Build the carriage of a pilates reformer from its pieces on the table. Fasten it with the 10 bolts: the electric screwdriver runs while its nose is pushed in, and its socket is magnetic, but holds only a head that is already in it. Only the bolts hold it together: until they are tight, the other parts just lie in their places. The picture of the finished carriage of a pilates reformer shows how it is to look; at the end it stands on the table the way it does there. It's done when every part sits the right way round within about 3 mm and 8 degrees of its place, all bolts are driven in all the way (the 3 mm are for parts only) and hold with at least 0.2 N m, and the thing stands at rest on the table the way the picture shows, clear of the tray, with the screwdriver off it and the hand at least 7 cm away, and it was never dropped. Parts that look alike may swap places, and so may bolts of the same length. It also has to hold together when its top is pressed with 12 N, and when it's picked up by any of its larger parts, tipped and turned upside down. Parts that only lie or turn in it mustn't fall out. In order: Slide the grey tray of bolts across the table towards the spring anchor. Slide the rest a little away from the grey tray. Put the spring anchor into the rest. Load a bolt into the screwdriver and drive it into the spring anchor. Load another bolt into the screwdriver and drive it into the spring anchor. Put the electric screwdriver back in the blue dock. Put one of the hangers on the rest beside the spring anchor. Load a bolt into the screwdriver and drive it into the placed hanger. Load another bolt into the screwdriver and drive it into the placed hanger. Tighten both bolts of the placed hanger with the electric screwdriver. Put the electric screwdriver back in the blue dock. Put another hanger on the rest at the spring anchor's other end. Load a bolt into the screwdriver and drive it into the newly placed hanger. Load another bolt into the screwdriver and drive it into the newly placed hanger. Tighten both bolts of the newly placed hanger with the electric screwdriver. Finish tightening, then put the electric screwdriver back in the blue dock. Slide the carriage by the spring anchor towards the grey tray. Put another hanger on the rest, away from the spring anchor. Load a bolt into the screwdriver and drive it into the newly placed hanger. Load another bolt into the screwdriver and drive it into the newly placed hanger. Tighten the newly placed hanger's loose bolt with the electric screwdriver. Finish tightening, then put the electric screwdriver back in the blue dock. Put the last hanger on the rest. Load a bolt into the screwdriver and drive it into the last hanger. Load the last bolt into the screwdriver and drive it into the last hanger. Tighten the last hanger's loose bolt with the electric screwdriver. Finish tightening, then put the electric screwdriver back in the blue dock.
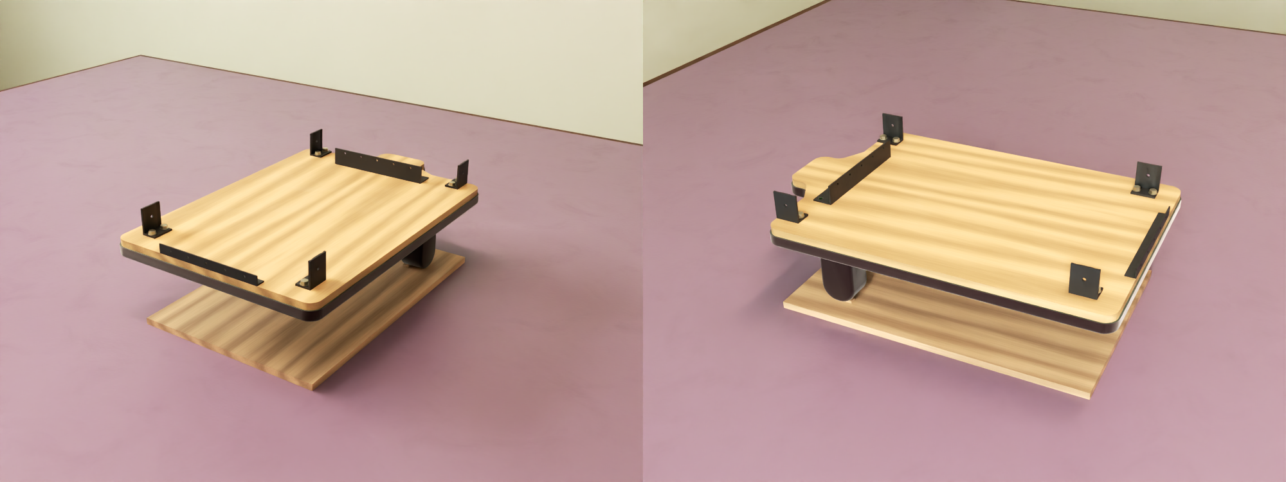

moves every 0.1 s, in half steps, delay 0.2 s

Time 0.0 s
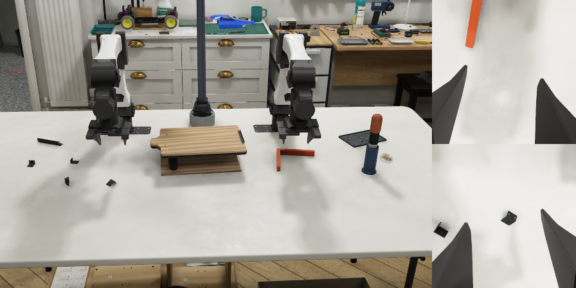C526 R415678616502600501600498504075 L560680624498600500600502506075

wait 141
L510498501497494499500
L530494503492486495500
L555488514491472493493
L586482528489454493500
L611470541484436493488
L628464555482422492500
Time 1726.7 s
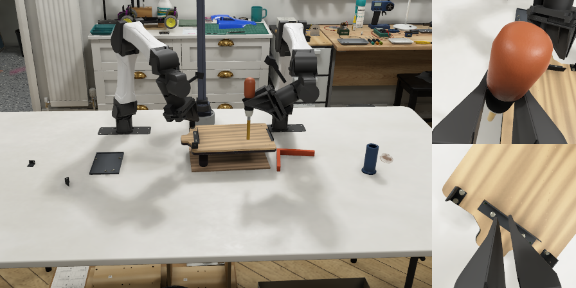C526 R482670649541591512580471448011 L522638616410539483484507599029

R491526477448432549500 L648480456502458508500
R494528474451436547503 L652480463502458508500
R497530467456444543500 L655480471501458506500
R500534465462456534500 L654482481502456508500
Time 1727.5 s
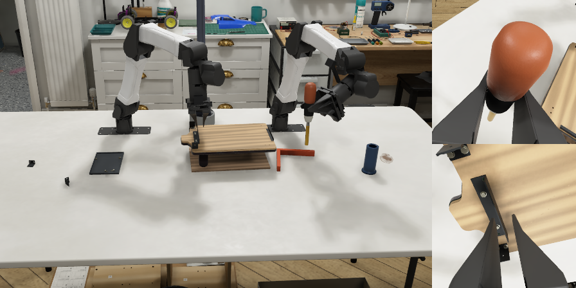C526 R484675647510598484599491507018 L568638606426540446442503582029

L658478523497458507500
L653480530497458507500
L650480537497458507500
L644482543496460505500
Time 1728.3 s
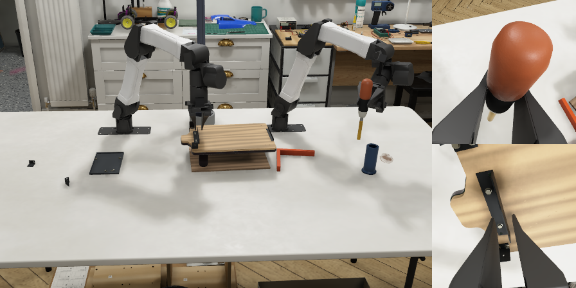C526 R483677645507598481599495510018 L615638617456540420412499548029

L537512515
L517510506
hold
L505496497484504500500
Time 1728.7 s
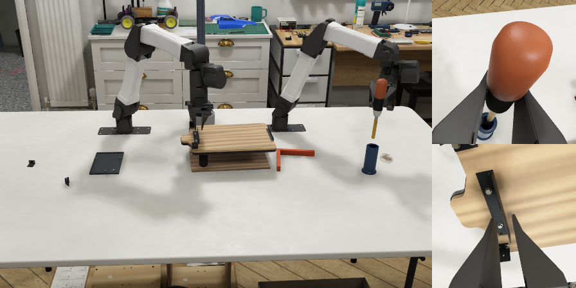C526 R483677645507598481599495510018 L625641622463540416408500540029

hold
hold
hold
hold
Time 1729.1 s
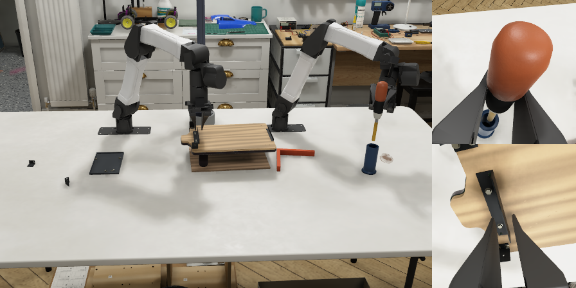C526 R483677645507598481599495510018 L625643623464540416408500540029

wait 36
R498514492498498504500
R494508490498500501503
R493508488497500499500
R495514487497500499493
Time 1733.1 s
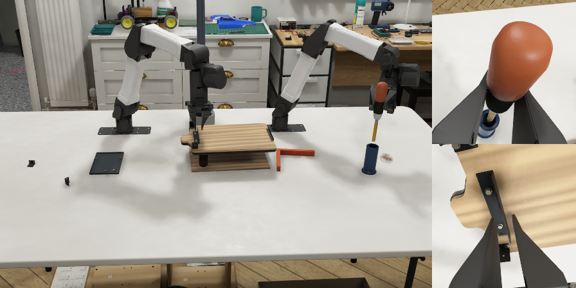C526 R483677645507598481599495510018 L625643623464540416408500540029

R496526489
R496540486501500502500
R496542486
R496536486
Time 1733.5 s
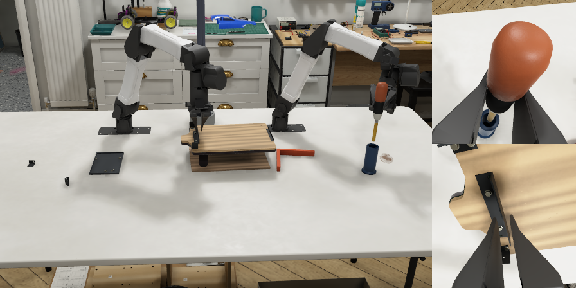C526 R483678645507598482599495510014 L625643623464540416408500540029

R497532488
hold
hold
hold
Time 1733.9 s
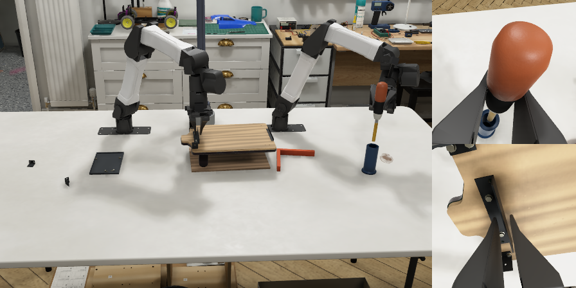C526 R483681644507598482599495509014 L625643623464540416408500540029

R496520493502498503500
R494520494502498503495
hold
R494518494502498503497
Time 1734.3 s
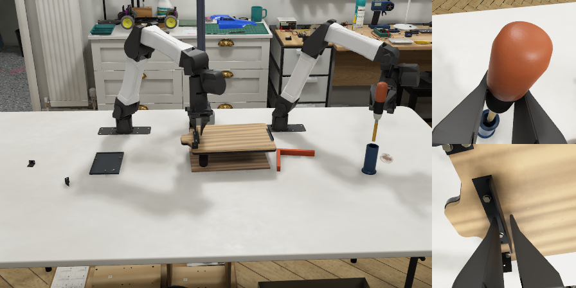C526 R483682644507598481599494509014 L625643623463540416408500540029

hold
hold
hold
hold
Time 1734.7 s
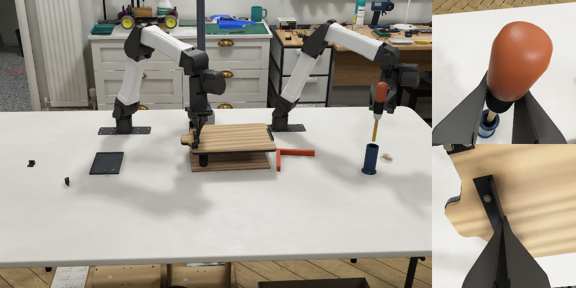C526 R483682643507598481599494509001 L625643623463540416408500540029

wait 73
R494518494
R477508493500500507500 L498488492485504502500
R457496491494500510500 L492496491485506502500
R447498492496500516500 L493512488485508502500
R438502493497502523500 L494532490485510502500
R428500492499502522500 L497550488
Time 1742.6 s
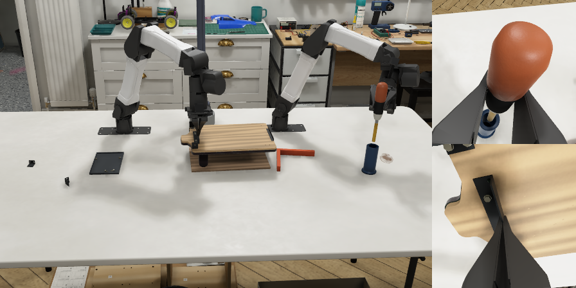C526 R482681643507598481599494509001 L625644623463540416408500540029

R419498490498500520500 L498562489485512502500
R409496484499500517500 L498564489484512500500
R398496481497500518500 L497560490483512499500
R394496479 L498552492483510499500
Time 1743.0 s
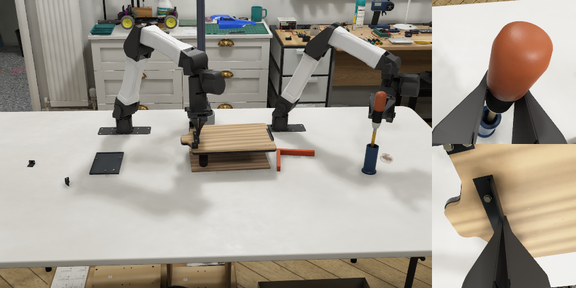C526 R482681643508598481599494509001 L625652622460540418410498543029

R401496482 L497544495483510499500
R407498485496498516500 L500534493485508498500
R409498484 L503528493486508497500
R409498484 L503524493487508498500
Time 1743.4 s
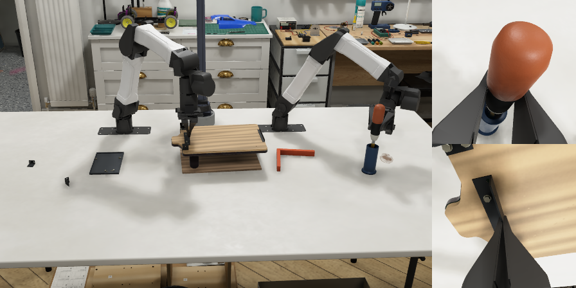C526 R474681641506598481600496508001 L625662622457540419411498546029

R409498484 L501520495
R411496483497498514500 L501512495
R412496485 L501502495
R412496485497498514500 L500494493487504498500
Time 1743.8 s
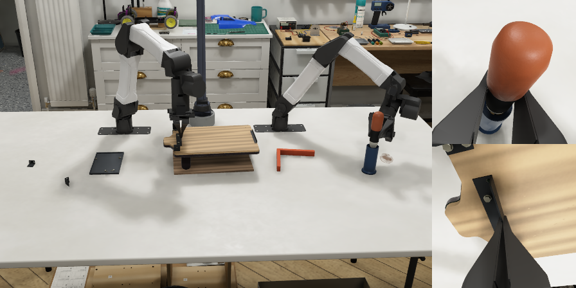C526 R466682638506598480600496509001 L625669622455541420413499549029

R413496487
R415496486495498512500
R417496486 L503490493489502502500
R419496485495498512500
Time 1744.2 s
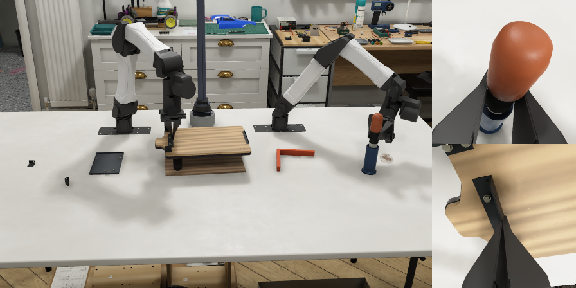C526 R459682636505598480600496508001 L625669622455541420413500549029

R419498485
R419496485494498513500
R418496483
R419496485
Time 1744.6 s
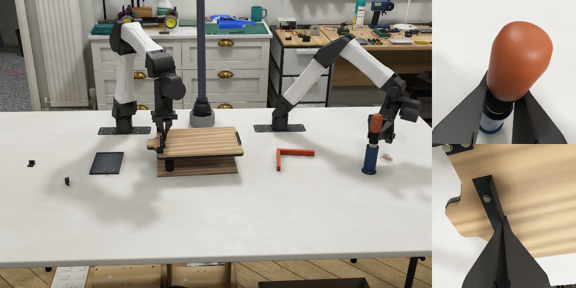C526 R453682634505598479600496509001 L625670622455541421413501550029

R424498485
R433496489
R444496491494498510500
R459496494495498508500
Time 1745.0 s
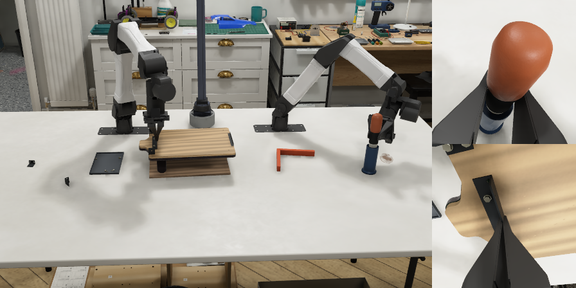C526 R447682632505598479600497509001 L625670622455541421413501550029

R475494496495498503500
R490492499496498498500
R503492501496498493500
R505490501495498491500
hold
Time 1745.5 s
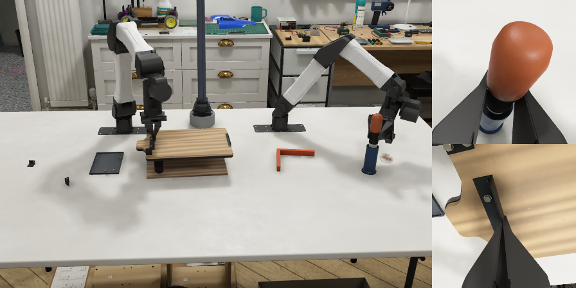C526 R446682632506598479599496510001 L625670622455541421413501550029

hold
R503492501496498493500
hold
hold
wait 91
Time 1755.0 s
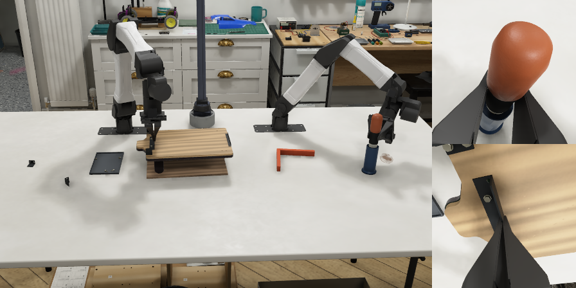C526 R447682632507597479599495510001 L625670622455541421413500550029

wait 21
R502490499
R502488499496500498517
R501486497495500499500
hold
hold
R501486497
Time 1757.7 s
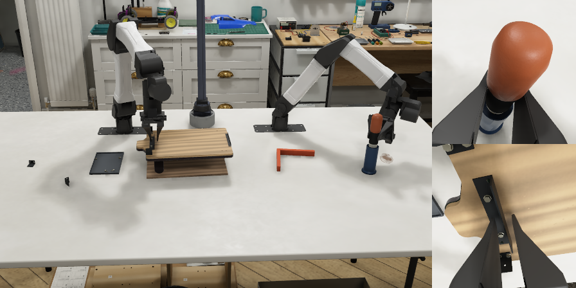C526 R447682632507597478599495510018 L625670622455540421413500550029

R501480497
R502472499493502500500
R503462501
R501452502491502501500
R495440499487506498500
R484432493485510498500
R464440479480520498500
R446460460478530499500
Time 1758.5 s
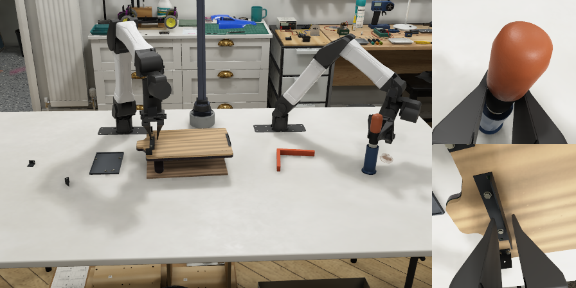C526 R447680632507597478599495510018 L625670622455540421413500550029

R420498436479542501500
R397538412482552506500
R382562403485560509500
R368574404486562511500
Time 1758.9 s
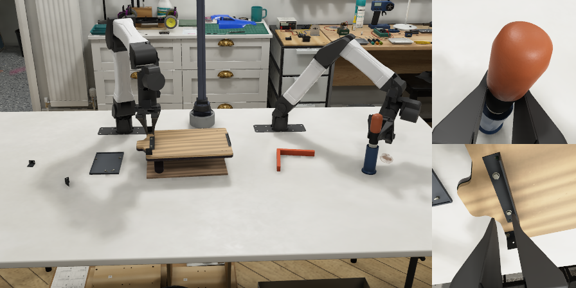C526 R442675629506596472600494502018 L625670622455540421413500550029

R362576408486564511500
R353574417484564512500
R349568429482564513500
R348564439482564513500
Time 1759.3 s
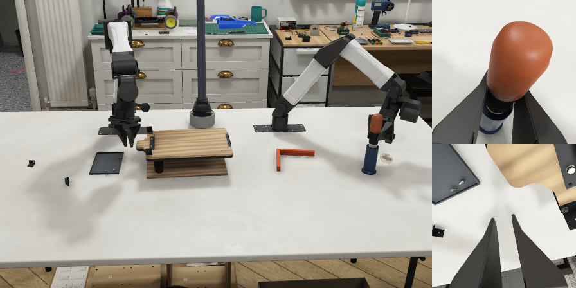C526 R424682617494594466597496474018 L625670622455540421413500550029

R346564452482562513500
R343564463484562512500
R352564474487556513500
R369560480488548512500
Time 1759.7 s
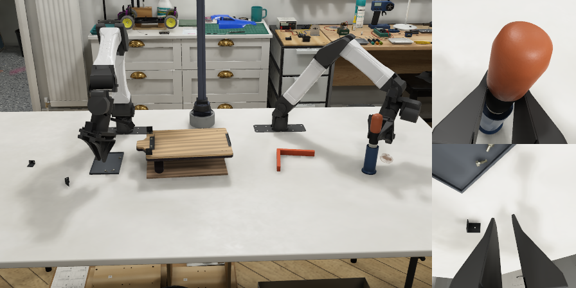C526 R399691608478590463583498445018 L625670622455540421413500550029

R400554485490536511500
R433548489492524507500
R461538493
R478528494
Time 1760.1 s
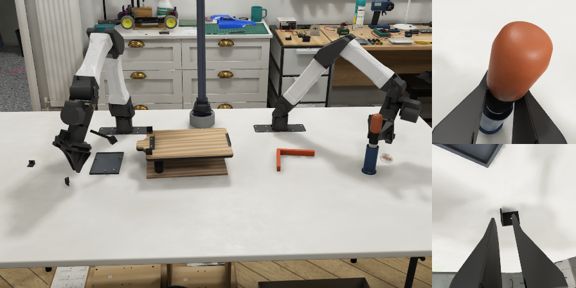C526 R381698605467588465569498428018 L625670622455540421413500550029

hold
hold
hold
hold
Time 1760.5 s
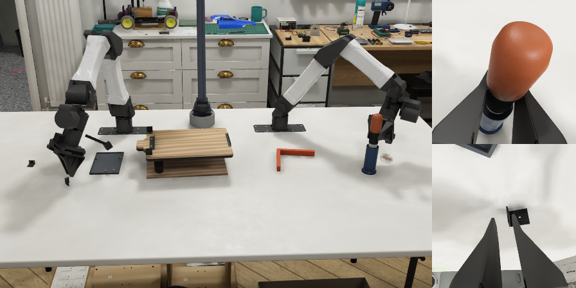C526 R379699604465586464568497427018 L625670622455540421413500550029

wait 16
R493518500501506502500
R495508484497504499500
R497506476495504499503
R495510473493504497500
R495516473495502496496
R494522478498498497500
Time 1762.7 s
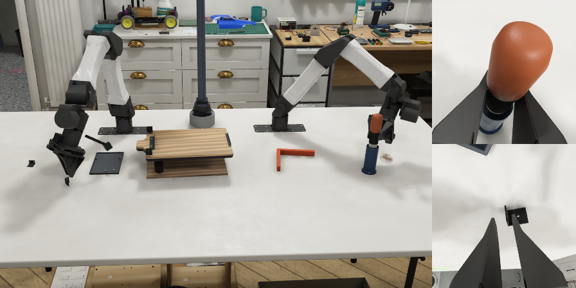C526 R379699604465586463568496427021 L625670622455540421413500550029

R492526482499496498496
R491522485499496498496
hold
R492514486
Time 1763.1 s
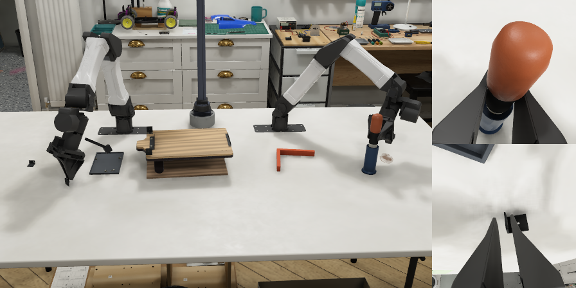C526 R379702603466587464568497427015 L625670622455540421413500550029

hold
R496512489
hold
R497510490499498498497
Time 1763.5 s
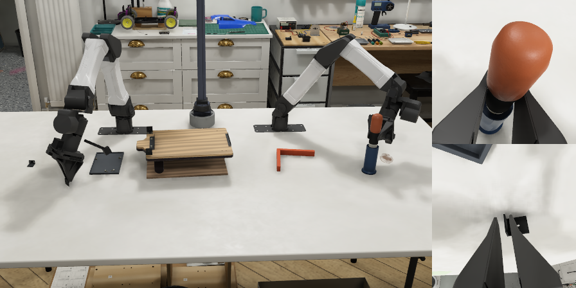C526 R378703602465586464568496427013 L625670622455540421413500550029

R497510490499498498497
R497510490499498498497
hold
R497510490499498498497
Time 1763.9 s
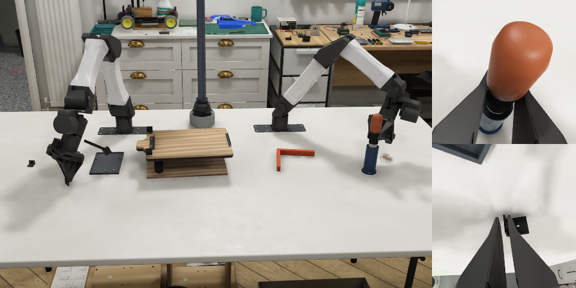C526 R378703602465586464568496427003 L625670622455540421413500550029

hold
hold
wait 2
R497510490499498498506
hold
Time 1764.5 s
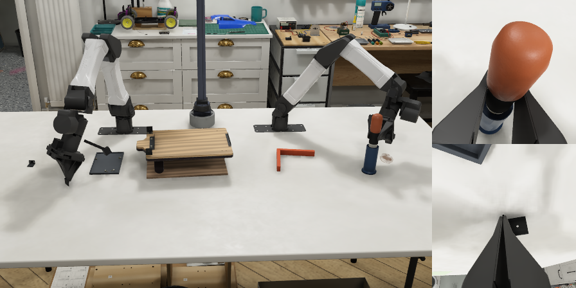C526 R378703602465586464568496427001 L625670622455540421413500550029

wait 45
R503496489495498499500 L502484496493500500500
R512476486489498497500 L500480500495498496540
R525456480481496495500 L498478501496498493540
R540438474474492492500 L498478501496498493539
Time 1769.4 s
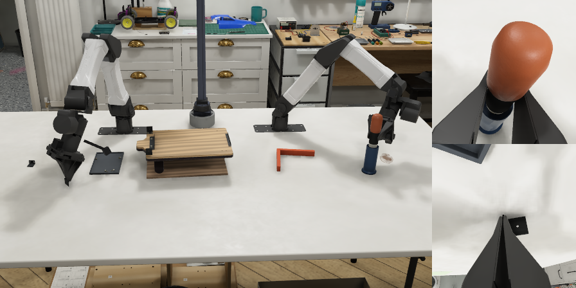C526 R378703602465586463568496427001 L625670622455540421413500550029

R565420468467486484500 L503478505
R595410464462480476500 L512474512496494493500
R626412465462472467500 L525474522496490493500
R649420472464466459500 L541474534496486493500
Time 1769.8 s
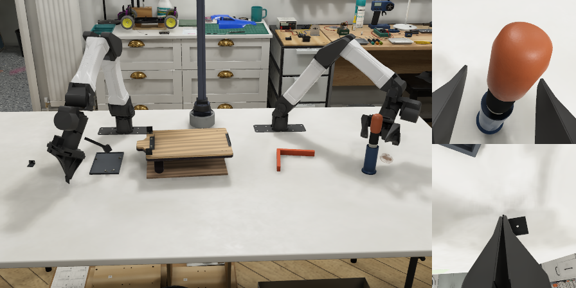C526 R382697600469585457570490430001 L626670622455541420413501549075

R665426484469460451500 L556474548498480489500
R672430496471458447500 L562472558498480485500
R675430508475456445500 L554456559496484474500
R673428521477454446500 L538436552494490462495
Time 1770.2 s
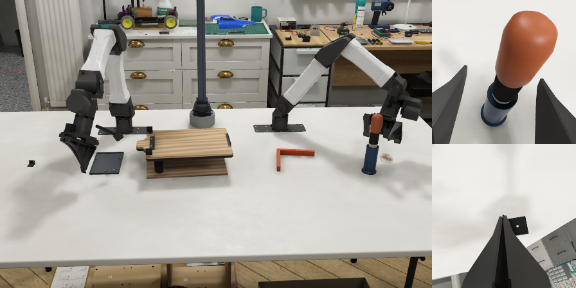C526 R400687597489580442577470444002 L631669627461541417410501543075

R673426532481452444500 L507408535488502444500
R673426544483450445500 L476380519485514428497
R670428555489450442500 L452366505482524415500
R665430567493448441500 L437366500481530409496
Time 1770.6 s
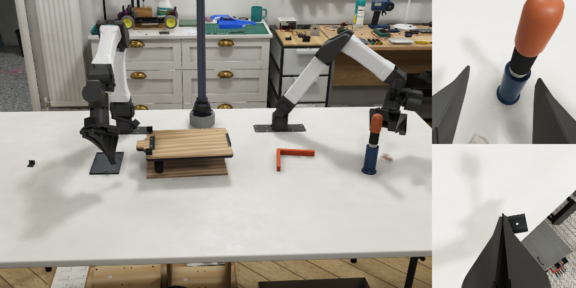C526 R420680599515576436578451461002 L637666633470542414408509537070

R659434580498446441500 L424374494483536408500
R652436591501444443500 L410390489485538409497
R646436604506442443500 L399406486487542412500
R638436616510440443500 L389422482488546414497
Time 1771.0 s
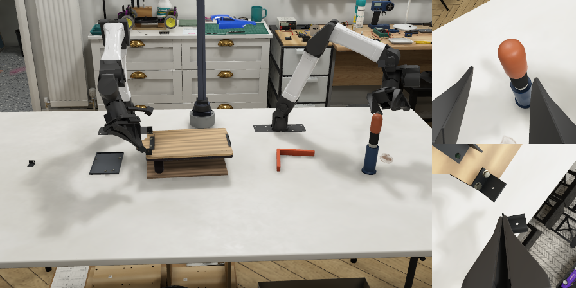C526 R444672608550566444570431482002 L630646633477543413425549545060

R624436619514442445500 L384434476489550416500
R606436621516444449500 L379450472490554420497
R586440610516452456500 L371464467489558423500
R563448591511462463500 L367476465489560427497
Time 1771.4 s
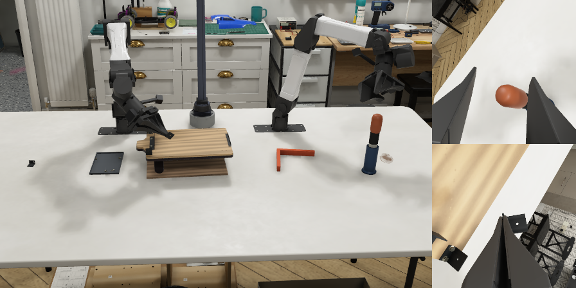C526 R461667620573556461558419493002 L617637630475546415454572552057

R542458566507472473500 L365494461492564432500
L365512457494566439497
L364522460494568443500
R508480518 L362528463493568446497
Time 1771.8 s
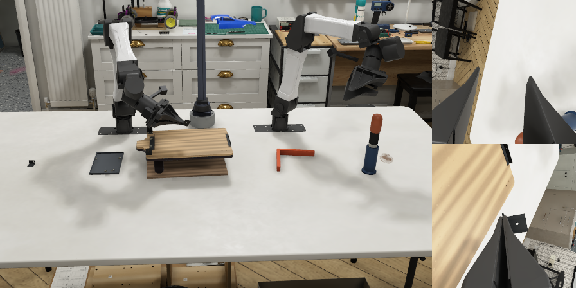C526 R471663633587545481546411497002 L597634622465550421494583555051

L361534469493570449500
L361540473492570451500
L361546478492570456500
L362550482492570456495
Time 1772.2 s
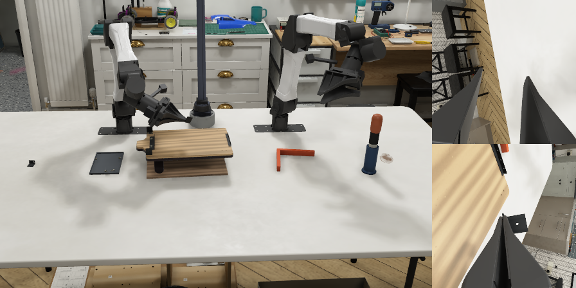C526 R472661634589543484543410498002 L574635616452556433532583546045

L362550491490570459500
L363550500487572459497
L361550508484572461500
L358552515483574464497
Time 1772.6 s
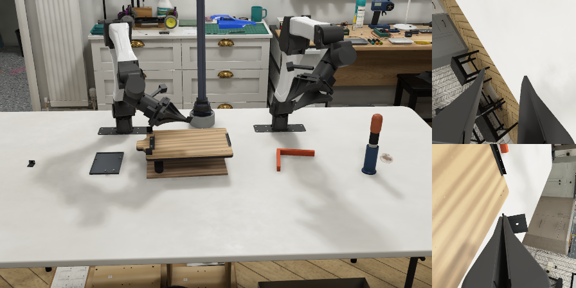C526 R472661634589543484543410498002 L550640612441562449560576524040

L358550519481574465500
L360548523478576467496
L367544527474576469500
L373542533471576471496
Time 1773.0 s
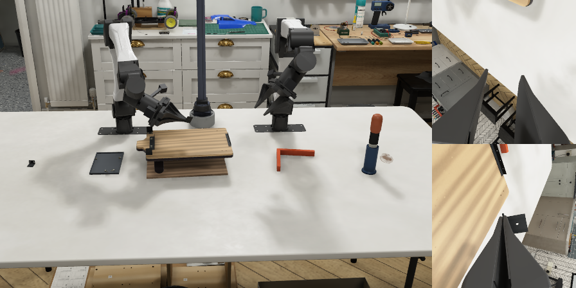C526 R472661634589543484543410498002 L526646615435568466574567493034

L381538538466576474500
L387534541463578478496
L394528542461578481500
L403522537456578484496
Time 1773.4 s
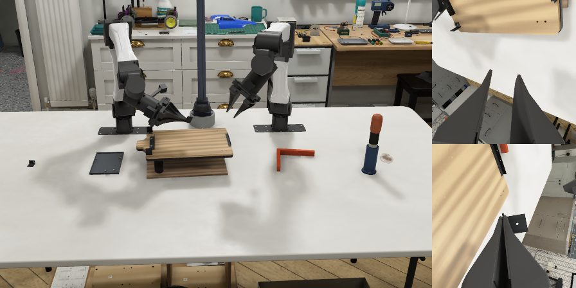C526 R472661634589543484543410498002 L501651621433572484570554453022

L412514536457574491500
L418506535460570498500
L433502528466560502500
L450504518472548503500
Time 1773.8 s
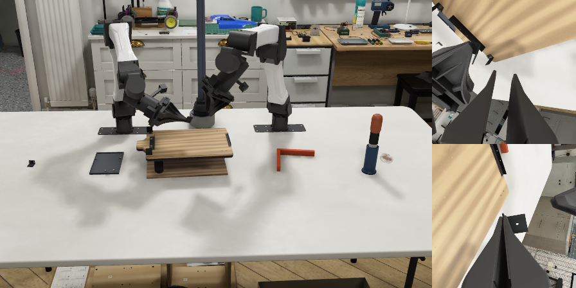C526 R472661634589543484543410498002 L485652629432573495548540422018

L467506510480534502500
hold
hold
hold
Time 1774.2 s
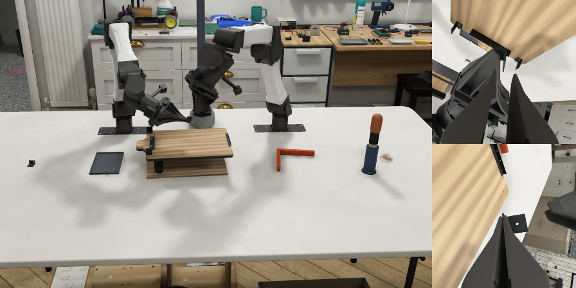C526 R472661634589543484543410498002 L478651632431572499531529409018

hold
hold
hold
hold
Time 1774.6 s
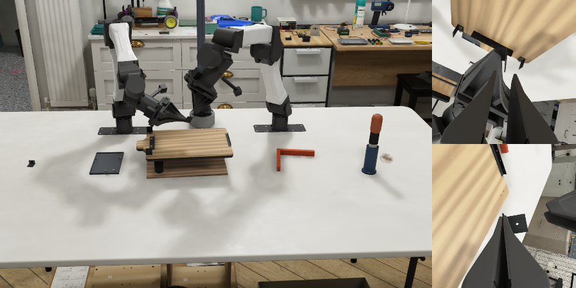C526 R472661634589543484543410498002 L478652632431572500527526408018

hold
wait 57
L490506499502506499503
L493500500498502501500
L496488500497498502496
